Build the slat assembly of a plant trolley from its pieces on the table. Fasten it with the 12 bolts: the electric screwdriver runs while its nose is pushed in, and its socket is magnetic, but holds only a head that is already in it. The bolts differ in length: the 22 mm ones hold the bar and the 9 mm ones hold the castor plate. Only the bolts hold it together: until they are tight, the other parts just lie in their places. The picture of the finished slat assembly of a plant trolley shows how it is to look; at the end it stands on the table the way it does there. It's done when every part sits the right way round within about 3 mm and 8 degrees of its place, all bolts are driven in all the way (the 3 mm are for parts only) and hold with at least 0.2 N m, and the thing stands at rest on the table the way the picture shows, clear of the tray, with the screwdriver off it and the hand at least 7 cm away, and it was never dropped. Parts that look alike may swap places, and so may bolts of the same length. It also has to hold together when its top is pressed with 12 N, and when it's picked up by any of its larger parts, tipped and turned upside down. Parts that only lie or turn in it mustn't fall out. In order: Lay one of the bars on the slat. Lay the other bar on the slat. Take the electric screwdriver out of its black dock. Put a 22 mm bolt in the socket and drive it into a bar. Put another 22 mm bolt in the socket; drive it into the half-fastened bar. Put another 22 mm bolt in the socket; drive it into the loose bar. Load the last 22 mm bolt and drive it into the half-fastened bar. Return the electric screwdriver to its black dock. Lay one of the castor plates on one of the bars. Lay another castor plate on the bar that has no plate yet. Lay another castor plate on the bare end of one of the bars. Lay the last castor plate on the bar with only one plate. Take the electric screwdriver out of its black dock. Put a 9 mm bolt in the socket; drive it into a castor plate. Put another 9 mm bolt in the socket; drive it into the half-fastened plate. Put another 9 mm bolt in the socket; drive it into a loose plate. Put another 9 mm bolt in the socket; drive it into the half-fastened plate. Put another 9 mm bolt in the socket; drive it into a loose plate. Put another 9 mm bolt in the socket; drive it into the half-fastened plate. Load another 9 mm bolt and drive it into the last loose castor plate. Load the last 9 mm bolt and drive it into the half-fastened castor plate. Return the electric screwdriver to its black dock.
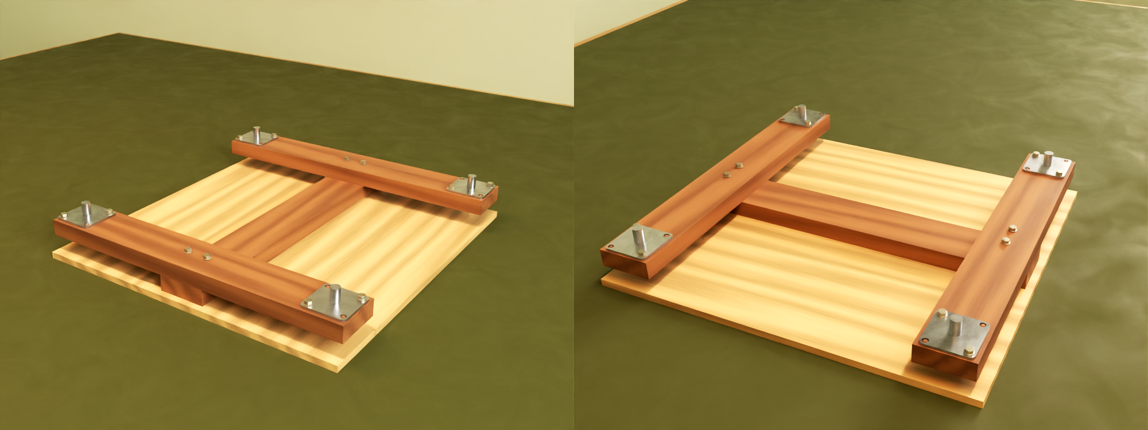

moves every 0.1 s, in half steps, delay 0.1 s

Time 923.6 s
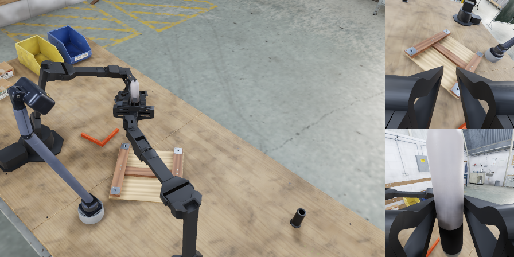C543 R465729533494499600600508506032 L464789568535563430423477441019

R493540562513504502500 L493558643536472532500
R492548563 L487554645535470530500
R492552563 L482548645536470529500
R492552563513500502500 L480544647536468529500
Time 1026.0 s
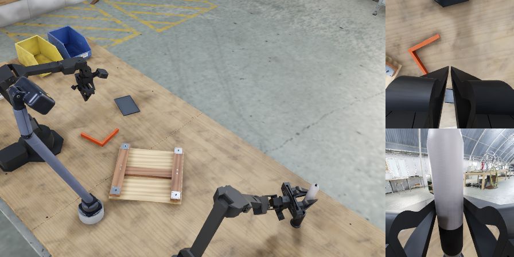C543 R651789466598496517517507402032 L400792590502600499442501581003

R503500497
R503496497
R504494499
R504492496503500494500
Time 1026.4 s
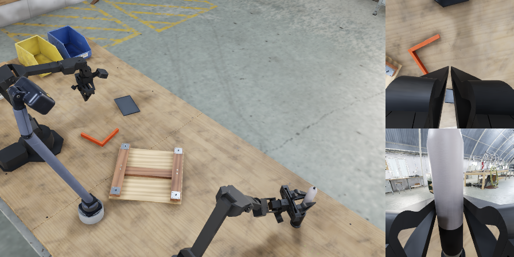C543 R651794466598496517517507402032 L400792590502600499442501581003

R504492496
R504490496
R503490497
hold
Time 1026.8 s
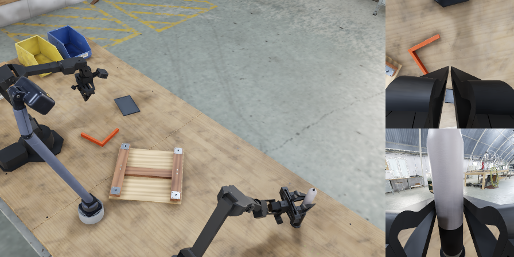C543 R651795466598495517518507402032 L400792590502600499442501581003

hold
hold
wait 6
R503490497500500497528
hold
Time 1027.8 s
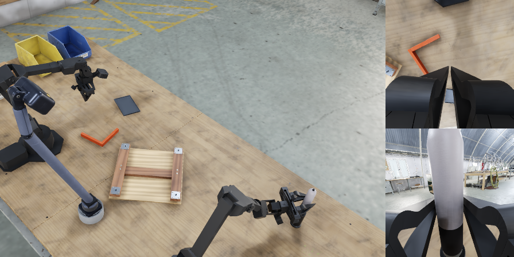C543 R651795466598495517518507402032 L400792590502600499442501581003

hold
hold
R504488496
hold
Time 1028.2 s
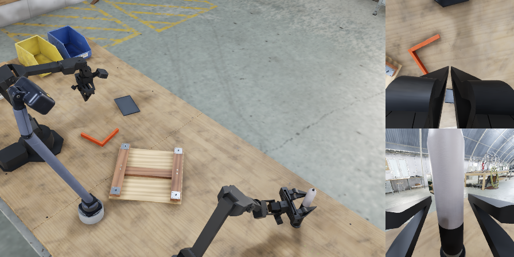C543 R651796466598495517518507402060 L400792589502600499442501581003

hold
R500480500503500497500
R494470503504500496500
R489466503506500494500
R482462501
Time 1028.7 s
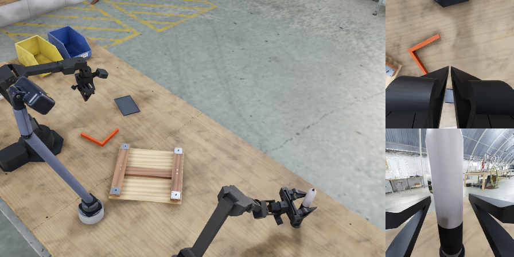C543 R651796465598495517517507402060 L400792589502600499442501581003

R470460501
R459462498
R442468495
R427472493
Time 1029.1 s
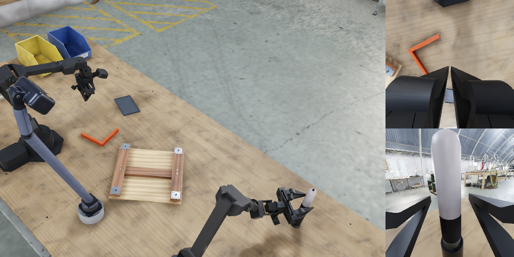C543 R647796465598495517517507402060 L400792589502600499442501581003

R420474489
R421476487
R434478489
R451476492
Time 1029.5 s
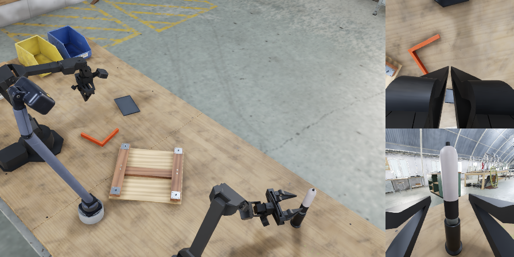C543 R634797463598495517518507402060 L400792589502600499442501581003

R469476497
hold
hold
hold
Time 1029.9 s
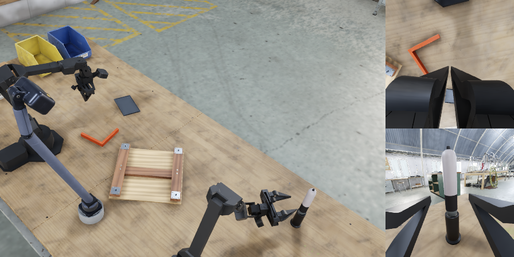C543 R630797462598495517517506402060 L400792589502600499442501581003

R496472501
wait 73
L504490501503500497540
L504490501503500497540
L504490501503500497540
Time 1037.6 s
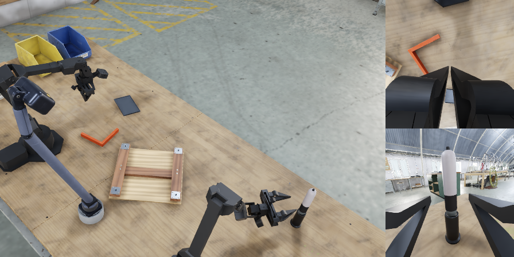C543 R630797462598495517517507402060 L400792589502600499442501581007

L504490501503500497540
L504490501501500496539
hold
hold
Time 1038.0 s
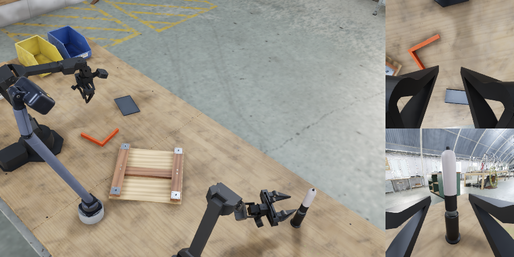C543 R630797462598495517517507402060 L400792589502600500442501581039

hold
hold
L503490503503500497500
hold
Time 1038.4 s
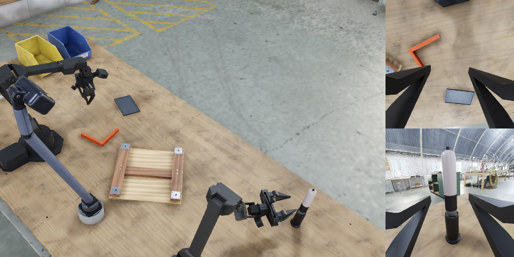C543 R630797462598495517517507402060 L400792589502600499441502581060

hold
hold
hold
hold
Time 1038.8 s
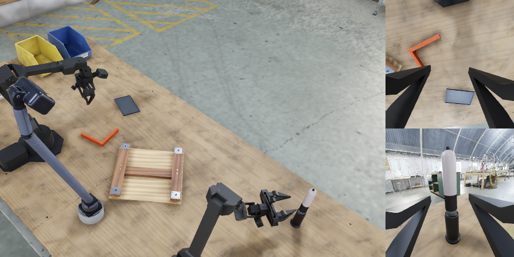C543 R630797462598495517517507402060 L400792589502600499441502581060

hold
hold
hold
hold
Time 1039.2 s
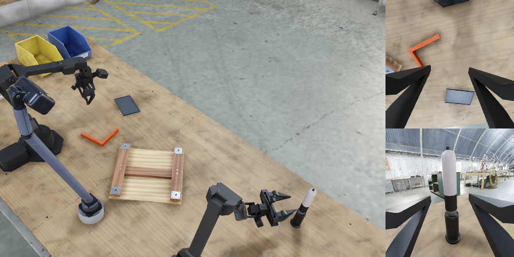C543 R630797462598495517517507402060 L400792589502600499441502581060

done
